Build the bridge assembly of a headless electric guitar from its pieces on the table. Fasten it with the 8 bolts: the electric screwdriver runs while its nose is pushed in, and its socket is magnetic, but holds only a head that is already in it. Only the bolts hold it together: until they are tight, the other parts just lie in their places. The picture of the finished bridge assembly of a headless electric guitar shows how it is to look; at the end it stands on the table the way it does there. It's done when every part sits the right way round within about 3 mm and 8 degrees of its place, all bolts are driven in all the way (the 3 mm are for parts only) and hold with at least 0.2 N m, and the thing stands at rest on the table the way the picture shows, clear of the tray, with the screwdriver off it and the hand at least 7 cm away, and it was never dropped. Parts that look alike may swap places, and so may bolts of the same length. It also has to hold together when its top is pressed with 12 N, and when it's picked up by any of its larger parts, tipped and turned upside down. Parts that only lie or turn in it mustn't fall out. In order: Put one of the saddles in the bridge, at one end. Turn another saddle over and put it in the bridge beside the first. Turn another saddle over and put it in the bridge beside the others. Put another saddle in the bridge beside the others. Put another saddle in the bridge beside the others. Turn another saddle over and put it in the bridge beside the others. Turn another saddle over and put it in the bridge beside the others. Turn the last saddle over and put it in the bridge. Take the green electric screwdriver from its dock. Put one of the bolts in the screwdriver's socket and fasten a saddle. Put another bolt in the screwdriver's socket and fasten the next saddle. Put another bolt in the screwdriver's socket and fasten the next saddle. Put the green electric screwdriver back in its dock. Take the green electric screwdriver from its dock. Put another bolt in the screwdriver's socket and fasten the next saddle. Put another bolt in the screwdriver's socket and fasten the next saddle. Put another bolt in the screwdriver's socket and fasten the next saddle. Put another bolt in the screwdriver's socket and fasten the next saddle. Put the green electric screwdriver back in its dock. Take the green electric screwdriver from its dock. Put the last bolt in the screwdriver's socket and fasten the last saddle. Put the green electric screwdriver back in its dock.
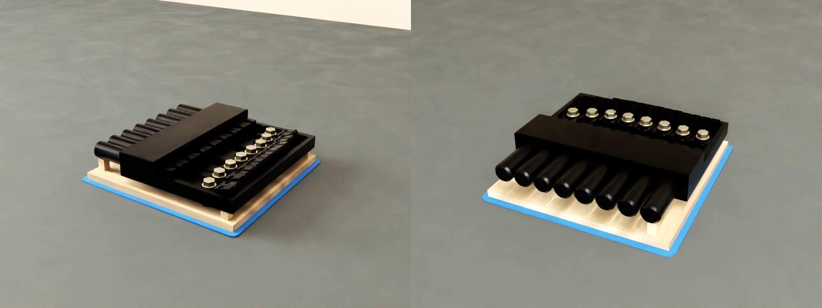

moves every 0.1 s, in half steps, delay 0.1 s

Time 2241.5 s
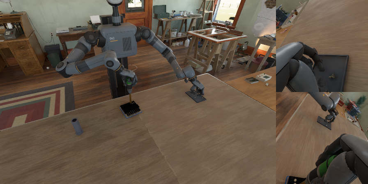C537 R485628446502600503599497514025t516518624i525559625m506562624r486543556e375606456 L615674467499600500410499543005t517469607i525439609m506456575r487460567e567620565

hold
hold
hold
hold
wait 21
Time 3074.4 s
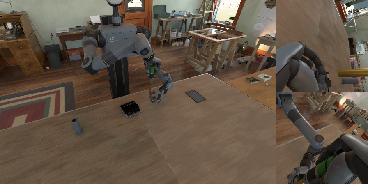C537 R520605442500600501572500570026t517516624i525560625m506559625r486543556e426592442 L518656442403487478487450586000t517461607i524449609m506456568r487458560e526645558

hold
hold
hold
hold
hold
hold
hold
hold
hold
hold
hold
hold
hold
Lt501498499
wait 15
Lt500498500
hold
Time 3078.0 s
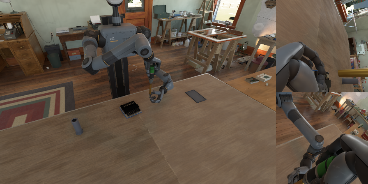C537 R520605442500600501572500570026t517516624i525560625m506559625r486543556e426592442 L518656442403487478487450586000t517461607i524449609m506456568r487458560e526645558

hold
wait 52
Lt500499500
hold
hold
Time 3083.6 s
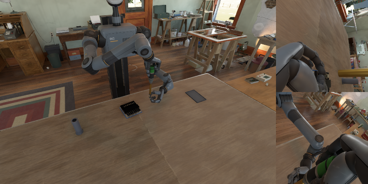C537 R520605442500600501572500570026t517516624i525560625m506559625r486543556e426592442 L518656442403487478487450586000t517461607i524449608m506456568r487458560e526645558

hold
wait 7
L500498500
L502490495
L502484490
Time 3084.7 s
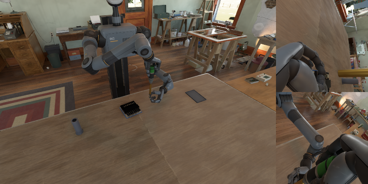C537 R520605442500600501572500570026t517516624i525560625m506559625r486543556e426592442 L518656442403487478487450586000t517461607i524449608m506456568r487458560e526645558

L502480495
L500480500
L499482502
L497486501
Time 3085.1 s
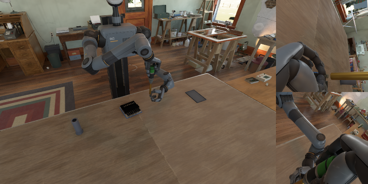C537 R520605442500600501572500570026t517516624i525560625m506559625r486543556e426592442 L518652441403488478487450586000t517461607i524449608m506456568r487458560e527645557

L498490499
L500494500
hold
hold
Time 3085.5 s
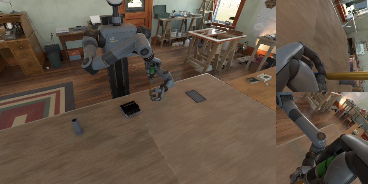C537 R520605442500600501572500570026t517516624i525560625m506559625r486543556e426592442 L518650441403488478487450586000t517461607i524449608m506456568r487458560e527645557

Lt501499500
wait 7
R500498500500512500500
R500500500498526499500
R497500501498532499500
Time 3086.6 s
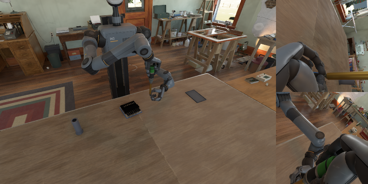C537 R520605442500600501576500565026t517516624i525560625m506559625r486543556e425592442 L518650441403487478487450586000t517461607i524449608m506456568r487458560e527645557

R497498501498532499500
R502496505496534500500
R508498512492534503500
R502500516489534500500
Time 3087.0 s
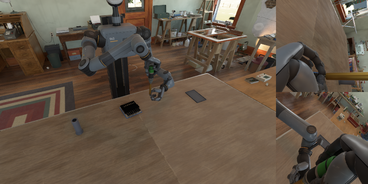C537 R521605443499600498590502544026t517516624i525560625m506559625r486543556e421595442 L518650441403487478487450586000t517461607i524449608m506456568r487458560e527645557

R492500514491532491500
R483500503497532488500
R481500494503534488500
R485500485509534491500
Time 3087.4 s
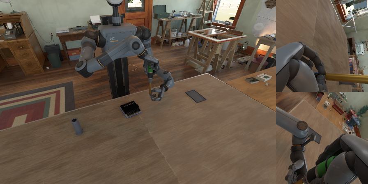C537 R519606444504600494598498521026t517516624i525560625m506559625r486543556e415598442 L518650441403488478487450586000t517461607i524449608m506456568r487458560e527645558

R493500482514532493500
R501500478513532499500
R505500478514532504500
R512500483511534509500
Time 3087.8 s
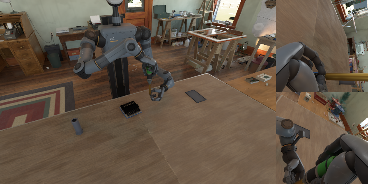C537 R519606440506600501600494496026t517516624i525560625m506559625r486543556e410601443 L518650441403487478487450586000t517462607i524449609m506456568r487458560e527645557

R516500488507534514500
R519500496501532513500
R521500503496532514500 Lt501498499
R517500512493534512500
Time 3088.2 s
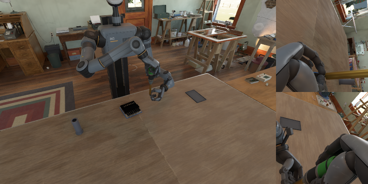C537 R522606437498600505596503471026t517516624i525559625m506559625r486543556e416598442 L518650441403487478487450586000t517462607i524449609m506456568r487458560e527645557

R511498516487532510500
R503498519485522504500
R497498521486508498500
R490498517490500493500
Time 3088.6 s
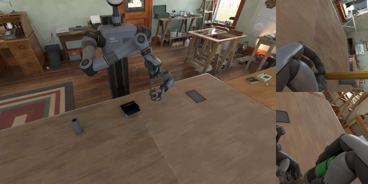C537 R524606440493600497588505453026t517516624i525560625m506559625r486543556e422595442 L518650441403487478487450586000t517461607i524449609m506456568r487458560e527645557

R484498512491498491500
R482498505498500490500
R484498497504500491500
R492500488509500495500
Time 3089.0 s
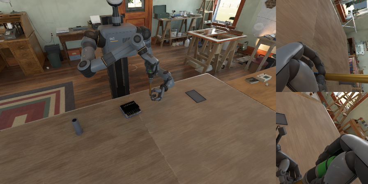C537 R521606442500600493588497453026t517516624i525560625m506559625r486543556e418597442 L518650441403487478487450586000t517461607i524449608m506456568r487458560e527645557

R503500484510500502500
R505500489507500503500
hold
R500498500
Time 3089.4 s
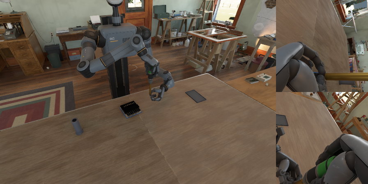C537 R521606440500600499588500453026t517516624i525560625m506559625r486543556e417598442 L518650441403487478487450586000t517462607i524449608m506456568r487458560e527645557

hold
Re516530514
hold
hold
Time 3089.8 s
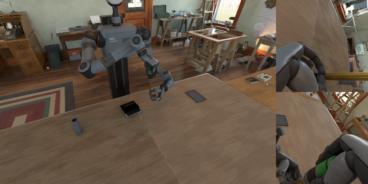C537 R521606440500600499588500453026t517516624i525560625m506559625r486543556e418600443 L518650441403487478487450586000t517462607i524449608m506456568r487458560e527645557

hold
hold
hold
hold
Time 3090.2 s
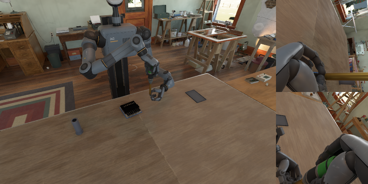C537 R521606440500600499588500453026t517516624i525560625m506559625r486543556e419602444 L518650441403487478487450586000t517462607i524449608m506456568r487458560e527645558

Rt504531492 Lt502498500m500500499
Lr500500499
Lt502499500i500503498
L499500502t501499500
L499506502i500502498r500500501
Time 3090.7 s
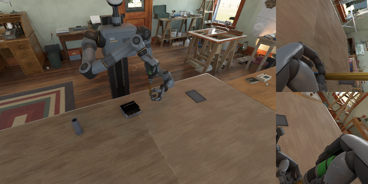C537 R521606440500600499588500453026t517516624i525560625m506559625r486543556e419602444 L518650441403487478487450586000t517462607i524448609m506456567r487458559e527645558

L499514502t501500500m500500501
Rt503531492 L500522500i500502499m500500502
L500522500r500501501
Lt500499499i500501500r500501501
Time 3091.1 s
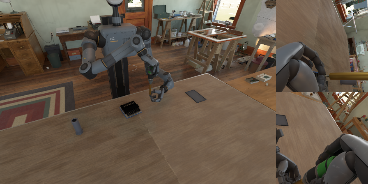C537 R521606440500600499588500453026t518516624i525560625m506559625r486543556e419602444 L518654441403487478487450586000t518462607i524450608m506456568r487458560e527645557

L499504502m500500501r500501502
Rt502531492
Lt500499500m500500501r500500501
hold
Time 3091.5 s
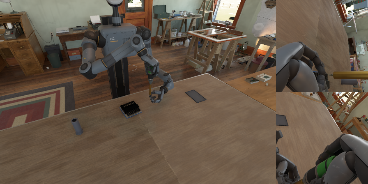C537 R521606440500600499588499453026t517516624i525560625m506559625r486543556e419602444 L518655441403487478487450586000t518462607i524450608m506456570r487459562e526645557

hold
hold
Lm500500501
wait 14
Ri499486495
hold
L504500502i500499500r500500501
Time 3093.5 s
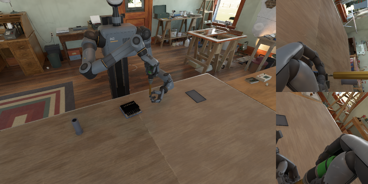C537 R521606440500600499588499453026t517516624i525560625m506559625r486543556e419602444 L518655441403487478487450586000t518462607i524450608m506456571r487459562e526645557

L512504503t500503500i501495501m500500502r500500502
L524506506t500506501i501491501m500500504r500500504
L535506509t500507500i501491500
R489502500500496500500 L549508513i501494500
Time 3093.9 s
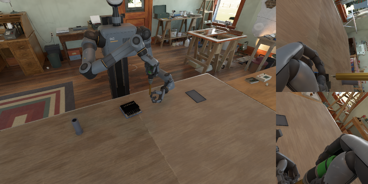C537 R521606440500600499588499453027t517516624i525560625m506559625r486543556e419602444 L521656441403488478487450586000t518464607i525445609m506456573r487459565e528645557

R472508499500490500500 L559510515
R451514498500482500500 L557508519
R434520497500476500500 L547500523
R425524495500474500500 L548494530
